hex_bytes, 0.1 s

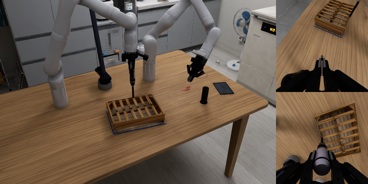R -43 710 1292, 2 100 0, -2 0 -100, 31. L 323 797 1375, -48 76 -44, -70 -3 71, 2. Camera 955, -1 55 84, 100 1 0

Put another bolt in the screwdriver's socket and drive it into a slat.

800800800800800800BFF86882485280D82C89FFFF
